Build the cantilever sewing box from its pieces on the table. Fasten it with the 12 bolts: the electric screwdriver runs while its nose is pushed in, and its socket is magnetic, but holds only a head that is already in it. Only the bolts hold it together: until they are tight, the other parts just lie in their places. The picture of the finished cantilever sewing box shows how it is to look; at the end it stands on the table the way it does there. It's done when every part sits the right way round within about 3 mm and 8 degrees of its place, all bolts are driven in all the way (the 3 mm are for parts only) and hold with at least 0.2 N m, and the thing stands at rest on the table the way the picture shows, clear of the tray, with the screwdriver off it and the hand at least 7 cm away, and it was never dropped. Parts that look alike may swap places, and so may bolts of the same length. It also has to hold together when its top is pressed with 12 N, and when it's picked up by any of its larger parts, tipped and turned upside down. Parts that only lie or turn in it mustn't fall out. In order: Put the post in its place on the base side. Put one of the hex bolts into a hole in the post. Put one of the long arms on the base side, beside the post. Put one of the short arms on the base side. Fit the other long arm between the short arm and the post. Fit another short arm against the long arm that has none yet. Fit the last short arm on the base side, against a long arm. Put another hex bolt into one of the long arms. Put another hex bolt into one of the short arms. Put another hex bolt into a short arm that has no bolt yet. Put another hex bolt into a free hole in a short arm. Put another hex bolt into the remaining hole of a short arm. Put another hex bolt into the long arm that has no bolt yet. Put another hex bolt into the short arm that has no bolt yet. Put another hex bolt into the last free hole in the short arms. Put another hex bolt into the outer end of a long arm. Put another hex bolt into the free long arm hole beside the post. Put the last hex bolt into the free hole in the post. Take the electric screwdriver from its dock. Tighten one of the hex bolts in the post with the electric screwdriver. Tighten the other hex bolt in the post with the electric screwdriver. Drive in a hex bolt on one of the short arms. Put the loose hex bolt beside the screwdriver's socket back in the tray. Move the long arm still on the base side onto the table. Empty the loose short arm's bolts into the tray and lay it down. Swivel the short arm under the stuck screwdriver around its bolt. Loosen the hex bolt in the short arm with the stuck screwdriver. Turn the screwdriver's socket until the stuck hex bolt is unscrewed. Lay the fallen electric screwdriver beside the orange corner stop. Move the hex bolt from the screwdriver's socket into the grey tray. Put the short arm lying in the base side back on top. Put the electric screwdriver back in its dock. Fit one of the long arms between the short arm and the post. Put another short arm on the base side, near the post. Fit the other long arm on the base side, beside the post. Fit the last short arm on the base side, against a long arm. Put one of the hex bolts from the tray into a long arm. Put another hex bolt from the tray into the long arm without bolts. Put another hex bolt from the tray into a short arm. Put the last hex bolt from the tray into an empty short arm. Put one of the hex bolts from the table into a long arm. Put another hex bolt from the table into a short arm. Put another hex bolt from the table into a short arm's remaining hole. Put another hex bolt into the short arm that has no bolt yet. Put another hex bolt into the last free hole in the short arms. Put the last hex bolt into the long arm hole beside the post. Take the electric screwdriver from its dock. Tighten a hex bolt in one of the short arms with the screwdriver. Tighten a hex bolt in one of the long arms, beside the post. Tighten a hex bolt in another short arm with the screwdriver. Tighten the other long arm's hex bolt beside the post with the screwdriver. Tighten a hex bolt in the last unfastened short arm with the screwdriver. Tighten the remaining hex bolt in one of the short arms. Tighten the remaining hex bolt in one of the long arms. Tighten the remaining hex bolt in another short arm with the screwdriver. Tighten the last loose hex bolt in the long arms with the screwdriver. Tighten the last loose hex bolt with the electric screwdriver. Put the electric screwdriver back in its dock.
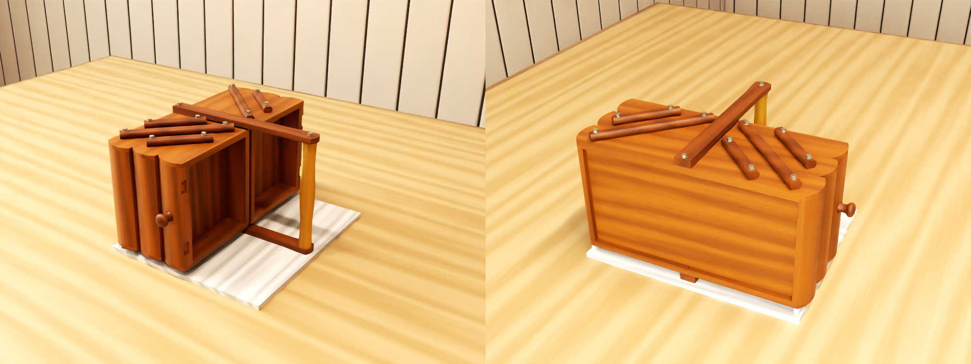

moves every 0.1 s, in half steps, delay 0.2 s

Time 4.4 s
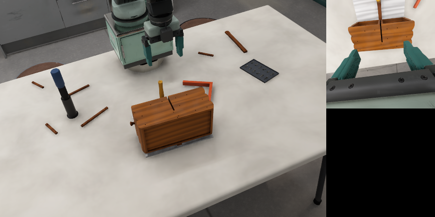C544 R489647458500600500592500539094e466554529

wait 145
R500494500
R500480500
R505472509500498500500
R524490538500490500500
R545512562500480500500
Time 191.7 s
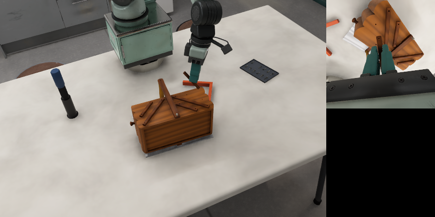C544 R513674461494598481471480406011e499566534

R503520497495506447500e394478446
R503518497496504457500e410494447
R502520496496504463500
R502520496498504466500e393514436
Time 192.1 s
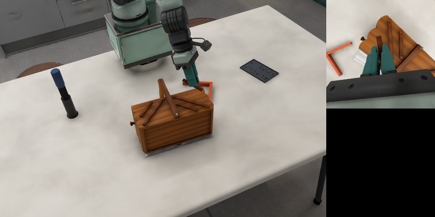C544 R513679460530592476460489409011e478561523

R503518497500504467500e396524438
R504518499500504470500e424528451
R502518496498504474500
R502522496496502484500
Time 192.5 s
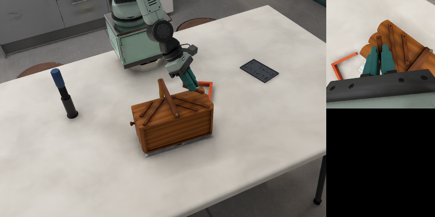C544 R513683460550583474455498411011e458565510

R500522497
R499514499
R500504500
hold
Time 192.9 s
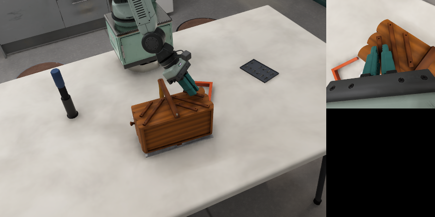C544 R513687459555579472454500411011e458569507

hold
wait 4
R501504499
R503508500
R503510500
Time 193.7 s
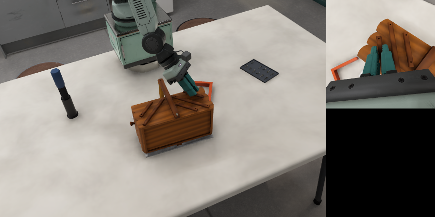C544 R513687459555579472454500411011e459569507

R503510500
R501510499
R500510500
hold
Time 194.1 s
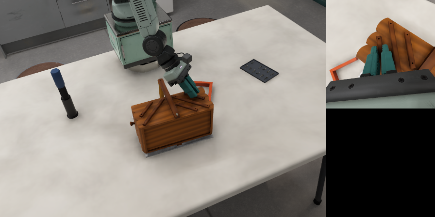C544 R514689459555579472454500411011e460570505

R500500500
hold
hold
hold
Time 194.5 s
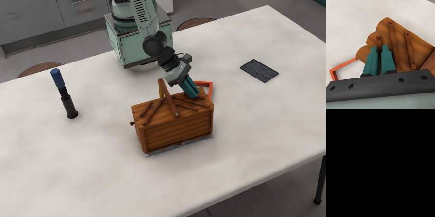C544 R514689459555579472454500411011e460570505

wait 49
R500500500500500500514
R500500500500500500505
hold
R500486500
R501468501
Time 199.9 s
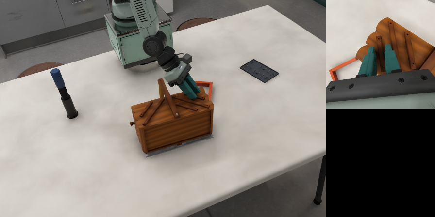C544 R514689459555579472454500411016e460570505

R522458518499492499500
R550456538499484496512
R570468555499476493500
R581486564497472491500
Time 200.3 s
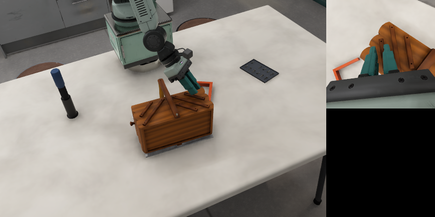C544 R517683462557578474458500409016e459565510

R585508568497472491500
R584524569499472493500
R580534568499472493500
R580538565499474493500
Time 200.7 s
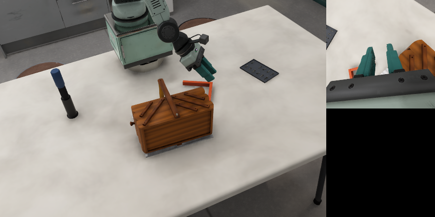C544 R535681476565574485477500403028e467567510

R579540563499474493500
R580540565500472492500e553548475
R580540565500474492500
R577540565500474492500
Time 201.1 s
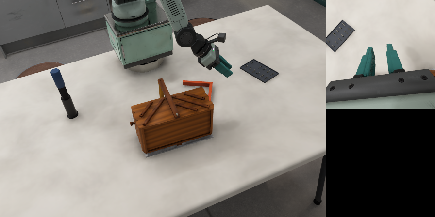C544 R552690491571571499498500400028e480576506

R578542569500472492500
R578542566500474492500e550562483
R578542566502474493500
R576540566502472493500
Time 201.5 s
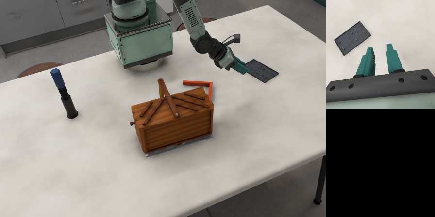C544 R569699506574566514518500402028e492589502

R573538563502474493500
R573538563504474493500
R573538566504474493500
R570538563502476493500
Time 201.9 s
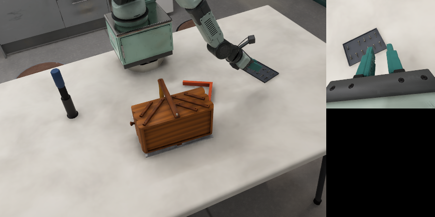C544 R586708520573562530538500407028e502604501

R559536552502480493500
R547536541502484496500
R528532524501490499500
R510526507
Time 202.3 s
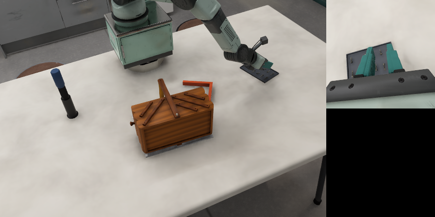C544 R600716533569558543553500415028e514617506

R500516500
hold
hold
R501500499
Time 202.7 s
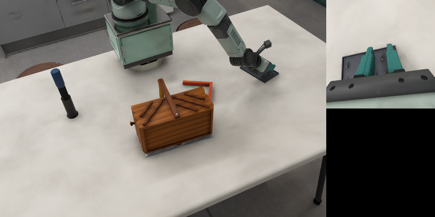C544 R602721535568558546556500417028e516620507

hold
hold
hold
hold
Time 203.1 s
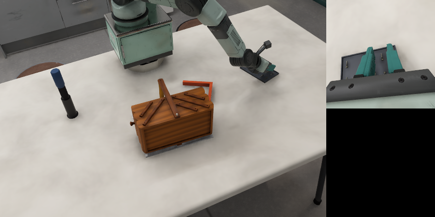C544 R602721535568558546556500417028e516621507

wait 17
R500500500500500500485
R499506501
R499514501
R499518501500498500500
R499518501
R500516500
R499512499
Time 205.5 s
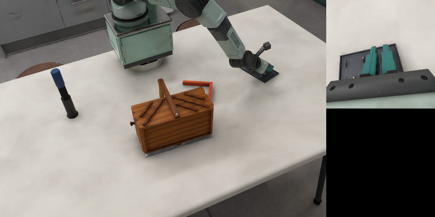C544 R602723535568558546556500417013e516623507

R500510500
R500508500
hold
R499504499
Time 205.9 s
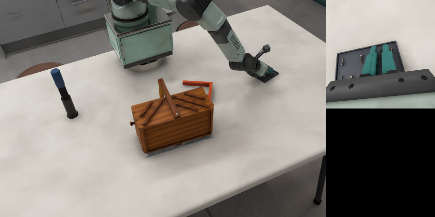C544 R602726535567557546557500418013e517625507

R499504499500500500500
hold
Re492508491
hold
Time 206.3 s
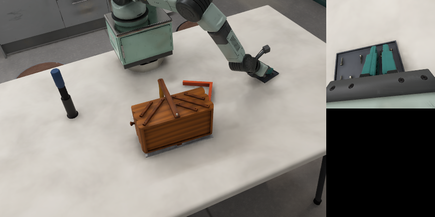C544 R602726535568557547557500418013e516626507

hold
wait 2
R500504500500500500487
hold
hold
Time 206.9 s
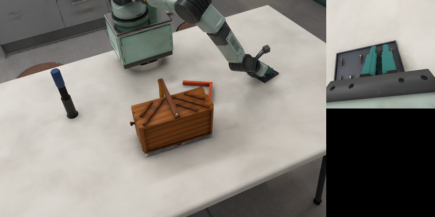C544 R602726535568557547557500418013e515627505

hold
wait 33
R499502501
R497488500499500501500
R495472494498500504500
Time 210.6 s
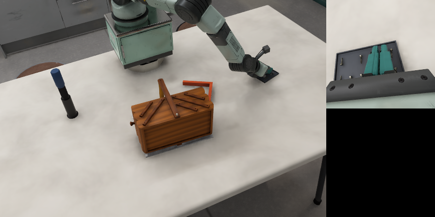C544 R602726535568557547557500418006e515627505

R478462474493496512500
R455462452485492519500
R438460437481490523500
R432462433481488526500
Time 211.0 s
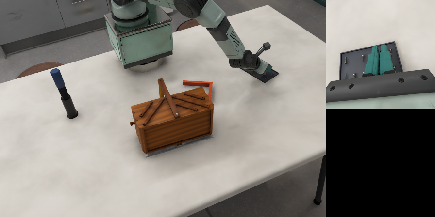C544 R599720531563563545558500419006e515614508

R429460427479488528500
R429460427476488528500
R430460425476488528500
R430460425475490526500
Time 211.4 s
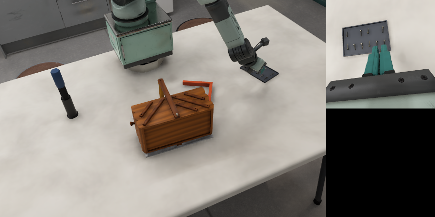C544 R584712516547580539565499424006e514597516

R428458423475490526500
R428458423475488526500
R429458424474488525500
R430458423474488525500
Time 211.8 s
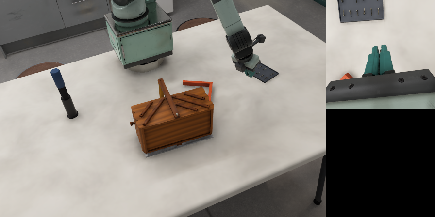C544 R569703500528592526571498429006e514587524

R432458424472488523500
R432456424472488523500
R431456420472488523500
R429454418471488522500
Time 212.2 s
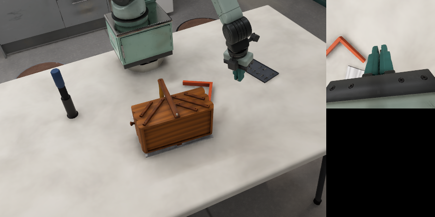C544 R554693483511599508577497437006e513581529

R432456421471488519500
R432458421471486519500
R431466420470488520500e507498516
R435478424471488519500
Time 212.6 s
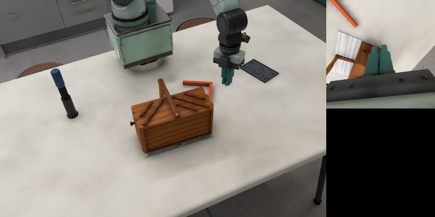C544 R539684465496599487583496445006e511577532

R444494434474490516500
R459508451478492512500
R477518472487494507500
R492520491
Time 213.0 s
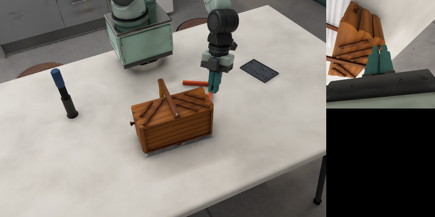C544 R526680450486593466588496452006e514579533

R499514499
hold
hold
hold
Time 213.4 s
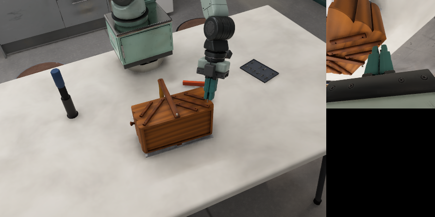C544 R524683447485591462589496454006e515581532

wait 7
R500502500
R500506503
R500510503497500500500
R499510501
R499510501
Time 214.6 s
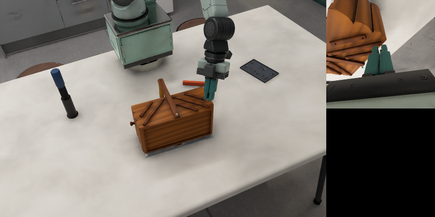C544 R524684448485591462589496454006e515582533

R500510500499502499500
R500508500
R500506500
R500506500
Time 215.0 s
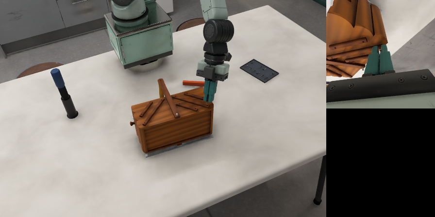C544 R524686448485591461588495454006e516583533

R500504500
R500504500
R500504500
R500504500
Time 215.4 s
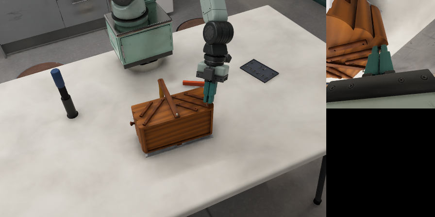C544 R524687448485591461588495454006e516583532

R500504500
R500504500
R500504500
R500506503
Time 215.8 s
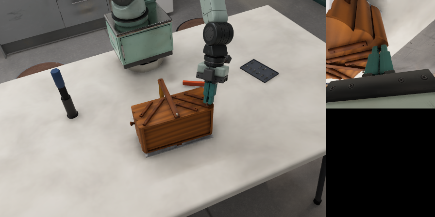C544 R524688448485591461588495454006e516584532

hold
R500504500
R500504500
R500506500
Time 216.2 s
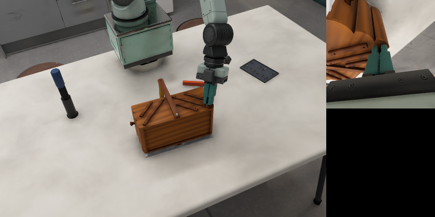C544 R524689448485591461588494454006e517584532

R500506500
R500500500500500500500
hold
hold
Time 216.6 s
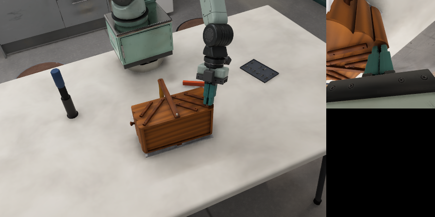C544 R524690448485591460588494454006e517584532

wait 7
R501500499503500500500
R501500499506500500500
hold
hold
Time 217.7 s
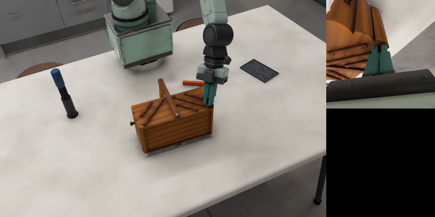C544 R524690448485591462588495453006e516584531

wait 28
R501502499500500500515
R501502499500500500507
hold
hold
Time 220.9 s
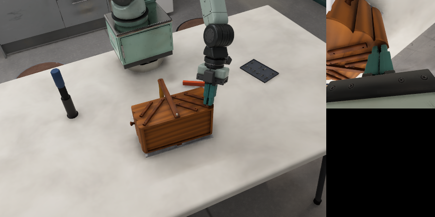C544 R524690448485592463588496453008e516585531

R501490501
R500472503
R512462519507502496500
R534462548519508488500
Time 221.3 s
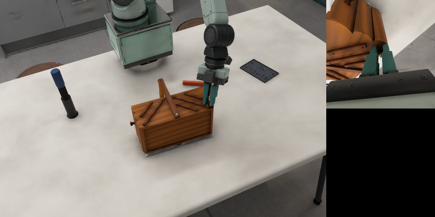C544 R524688448485592463588496453013e516583532

R553476571527514483515
R565498584533516480500
R566522589535516479500
R564536588533516477500
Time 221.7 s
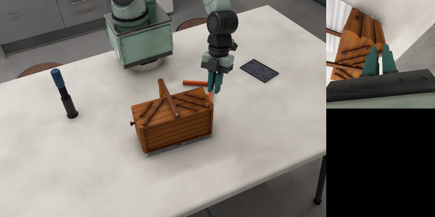C544 R533682460492597479584495446021e511577533

R564542586532516478500
R562544584530516477500
R565546587531516474500
R565544581531516474500
